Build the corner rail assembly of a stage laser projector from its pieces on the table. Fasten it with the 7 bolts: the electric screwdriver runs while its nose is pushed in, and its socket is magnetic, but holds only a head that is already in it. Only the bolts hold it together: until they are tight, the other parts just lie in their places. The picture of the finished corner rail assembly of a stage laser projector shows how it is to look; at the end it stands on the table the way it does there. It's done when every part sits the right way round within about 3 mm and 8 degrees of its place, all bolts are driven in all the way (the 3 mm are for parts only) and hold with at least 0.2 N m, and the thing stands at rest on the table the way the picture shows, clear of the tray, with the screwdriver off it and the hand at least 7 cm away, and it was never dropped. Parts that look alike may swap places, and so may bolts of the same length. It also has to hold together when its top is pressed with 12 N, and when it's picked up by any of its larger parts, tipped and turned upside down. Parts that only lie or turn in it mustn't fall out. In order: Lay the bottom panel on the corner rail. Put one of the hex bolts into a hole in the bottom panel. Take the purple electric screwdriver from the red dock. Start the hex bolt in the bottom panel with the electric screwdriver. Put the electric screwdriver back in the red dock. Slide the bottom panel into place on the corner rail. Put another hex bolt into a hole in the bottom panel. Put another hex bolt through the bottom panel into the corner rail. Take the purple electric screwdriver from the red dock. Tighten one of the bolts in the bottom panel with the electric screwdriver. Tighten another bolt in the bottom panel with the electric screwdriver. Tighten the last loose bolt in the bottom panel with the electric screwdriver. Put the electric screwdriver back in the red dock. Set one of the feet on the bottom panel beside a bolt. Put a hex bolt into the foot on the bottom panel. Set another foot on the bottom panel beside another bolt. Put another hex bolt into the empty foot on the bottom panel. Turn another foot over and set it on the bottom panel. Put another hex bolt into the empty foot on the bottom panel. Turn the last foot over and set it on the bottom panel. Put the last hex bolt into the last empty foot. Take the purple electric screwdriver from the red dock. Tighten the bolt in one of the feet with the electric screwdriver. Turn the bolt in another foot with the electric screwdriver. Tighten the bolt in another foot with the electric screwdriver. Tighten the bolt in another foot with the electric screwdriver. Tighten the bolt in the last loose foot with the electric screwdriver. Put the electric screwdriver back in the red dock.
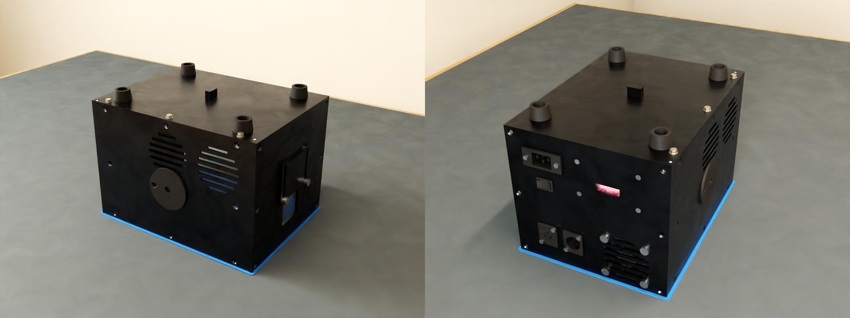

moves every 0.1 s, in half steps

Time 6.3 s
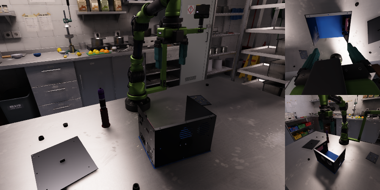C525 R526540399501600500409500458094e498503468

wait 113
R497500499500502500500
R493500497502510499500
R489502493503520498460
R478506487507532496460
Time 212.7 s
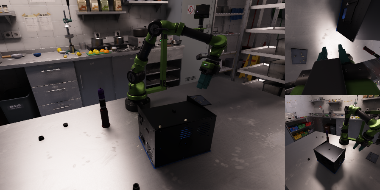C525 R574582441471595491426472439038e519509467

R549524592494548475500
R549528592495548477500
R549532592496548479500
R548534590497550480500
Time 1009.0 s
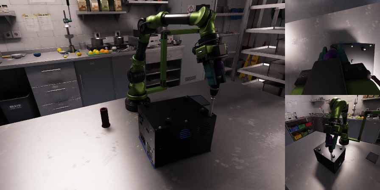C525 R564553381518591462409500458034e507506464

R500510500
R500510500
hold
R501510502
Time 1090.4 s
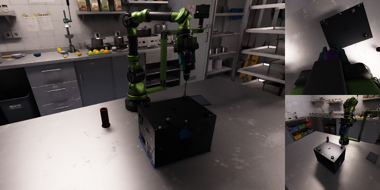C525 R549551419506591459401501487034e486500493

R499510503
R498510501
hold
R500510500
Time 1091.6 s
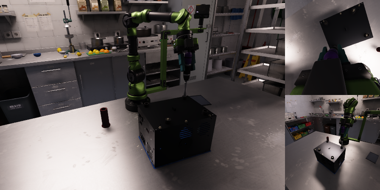C525 R549552419507591459401501487034e486500494

hold
R498510501
R499510503
hold
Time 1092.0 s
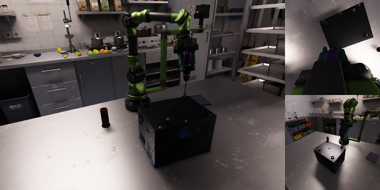C525 R548552420507591459401501487034e486500494

R500510500
hold
R500510500
hold
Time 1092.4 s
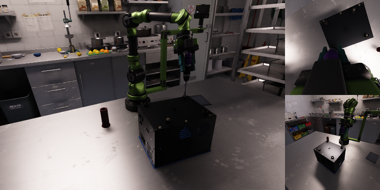C525 R549552419507591459401501487034e486500494

R499512503
hold
hold
hold
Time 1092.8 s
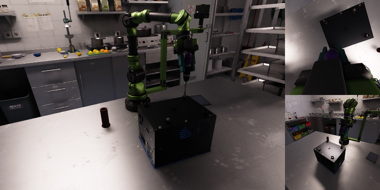C525 R549553420507591459401502487034e486500494

hold
R500510500
hold
hold
R498512501
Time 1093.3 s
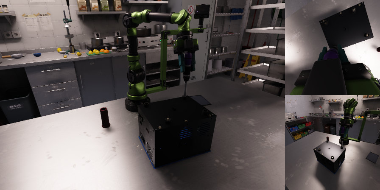C525 R549553419507591459401501487034e486500494

hold
hold
hold
hold
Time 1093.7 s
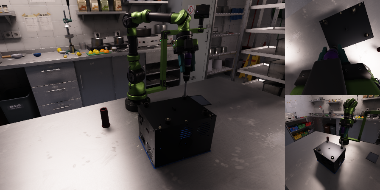C525 R548553419507591459401502487034e486500494

hold
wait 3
Re510500505
hold
hold
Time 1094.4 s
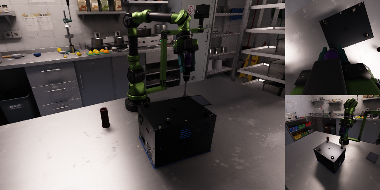C525 R548553419507591459401502487034e487500495

R501510502
hold
hold
hold
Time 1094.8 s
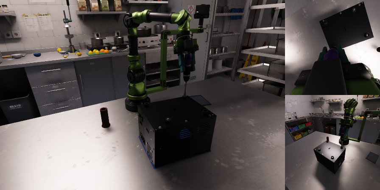C525 R549553419507591459401501487034e487500495

hold
hold
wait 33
R499506503
R499502503
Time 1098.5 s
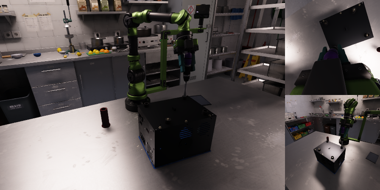C525 R549553419507591459401501487034e487500495

R500494500
R500484500
R499474494503498501500
R498462485503496501500
